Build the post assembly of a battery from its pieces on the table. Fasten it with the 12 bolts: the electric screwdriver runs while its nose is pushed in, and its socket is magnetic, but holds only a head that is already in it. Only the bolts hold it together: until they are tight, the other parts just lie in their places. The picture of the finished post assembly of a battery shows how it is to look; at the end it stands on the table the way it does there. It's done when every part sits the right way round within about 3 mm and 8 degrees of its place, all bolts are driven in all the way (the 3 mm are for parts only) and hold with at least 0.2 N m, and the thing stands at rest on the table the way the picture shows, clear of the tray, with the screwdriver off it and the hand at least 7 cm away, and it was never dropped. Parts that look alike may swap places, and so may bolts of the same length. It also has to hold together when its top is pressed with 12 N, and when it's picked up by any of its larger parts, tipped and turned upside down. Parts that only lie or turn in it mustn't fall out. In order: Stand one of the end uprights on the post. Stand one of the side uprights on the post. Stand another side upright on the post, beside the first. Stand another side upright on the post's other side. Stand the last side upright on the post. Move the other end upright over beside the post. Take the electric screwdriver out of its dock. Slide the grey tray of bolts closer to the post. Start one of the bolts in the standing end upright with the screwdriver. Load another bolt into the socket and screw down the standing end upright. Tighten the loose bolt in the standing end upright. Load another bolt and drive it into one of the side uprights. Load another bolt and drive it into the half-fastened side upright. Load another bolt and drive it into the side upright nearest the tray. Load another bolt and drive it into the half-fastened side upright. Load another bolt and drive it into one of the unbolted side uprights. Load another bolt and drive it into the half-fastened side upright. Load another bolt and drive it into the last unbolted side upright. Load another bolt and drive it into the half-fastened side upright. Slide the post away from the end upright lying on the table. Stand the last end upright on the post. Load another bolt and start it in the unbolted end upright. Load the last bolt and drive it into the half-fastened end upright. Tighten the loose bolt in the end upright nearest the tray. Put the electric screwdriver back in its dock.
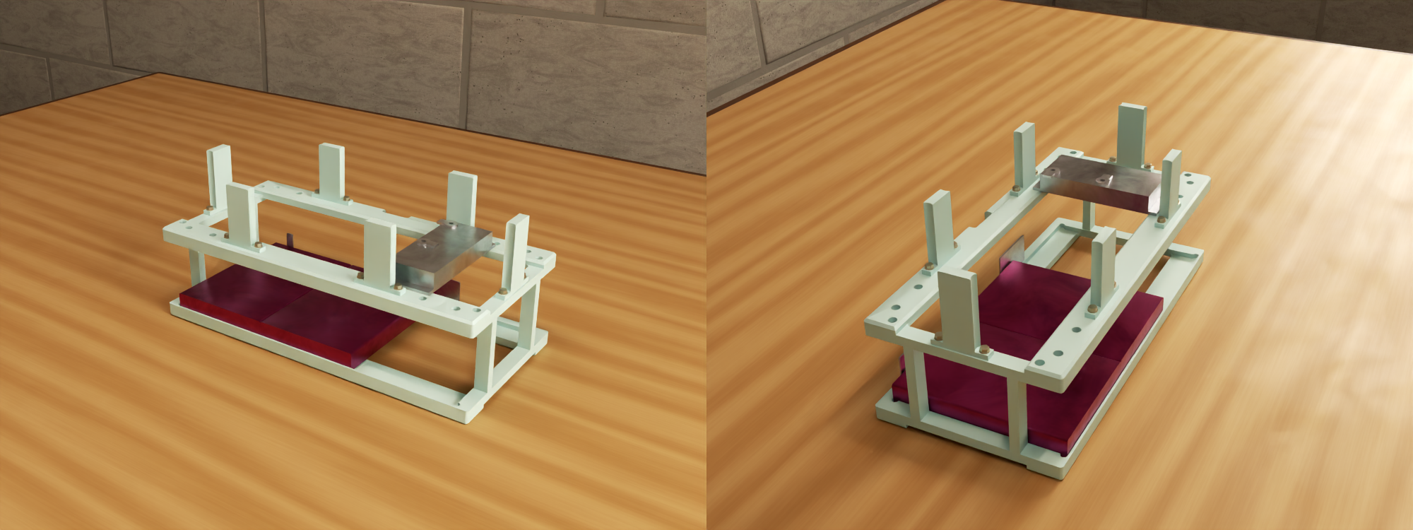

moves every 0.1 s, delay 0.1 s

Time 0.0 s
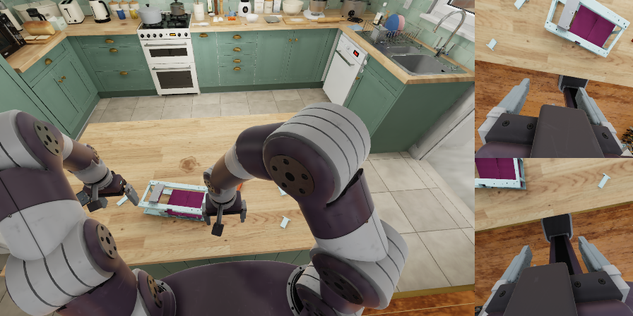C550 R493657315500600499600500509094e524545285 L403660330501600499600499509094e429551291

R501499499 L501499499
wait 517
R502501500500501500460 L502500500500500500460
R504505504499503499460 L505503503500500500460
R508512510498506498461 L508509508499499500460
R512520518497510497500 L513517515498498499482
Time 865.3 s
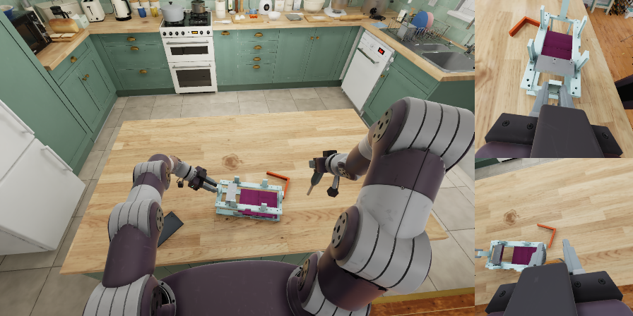C550 R577655370495577564600500508035e564551299 L477709375575565491489500401022e440624331

L499500499
hold
L500499499
hold
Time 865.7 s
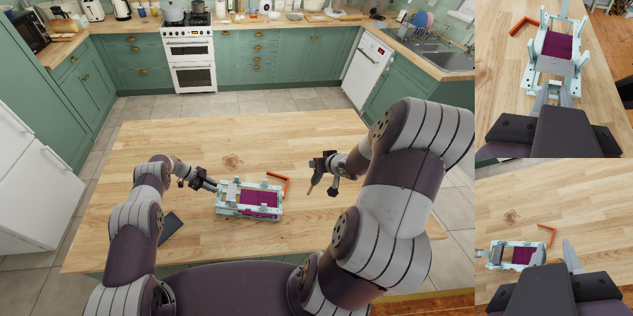C550 R577655370495577564600500508035e564551299 L477710375575565491489500401022e440624331

hold
L499499498
hold
hold
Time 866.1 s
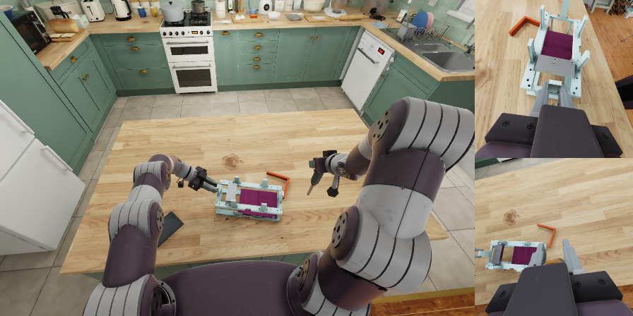C550 R577655370495577564600500508035e564551299 L477710375575565491489500401022e440624331

hold
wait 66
L499499499500500500514
hold
hold
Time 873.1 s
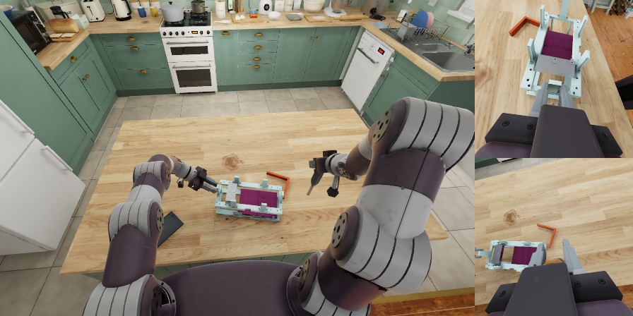C550 R577655370495577564600500508035e564551299 L477710375575565491489500401037e440624331

hold
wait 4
L499498498
L495495499
L490490501
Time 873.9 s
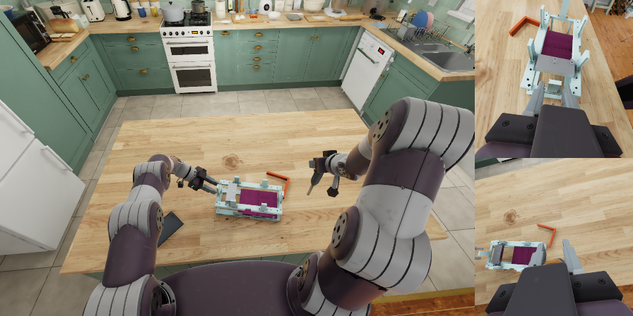C550 R577655370495577564600500508035e564551299 L476709375575565491489500401036e440624331

L483481501
L476475501499498502500
L467486502496490508500
L459505502493480515500
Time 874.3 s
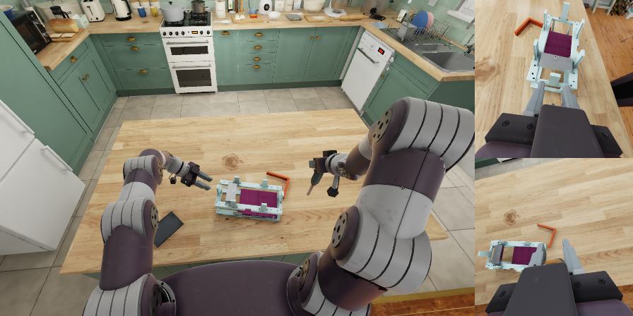C550 R577655370495577564600500508035e564551299 L468702377574567493492499400036e436618330

L455515503492475517500
L453516503492472517497
L454516503493470516497
L455515504494468515497
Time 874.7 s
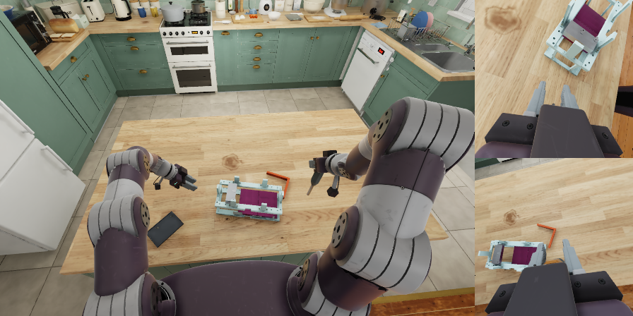C550 R577655370495577564600500508035e564551299 L449708378555583510532489406033e430609328

L457515503495467512500
L458515502497466510497
L458514502498464509500
L460513500498462507497
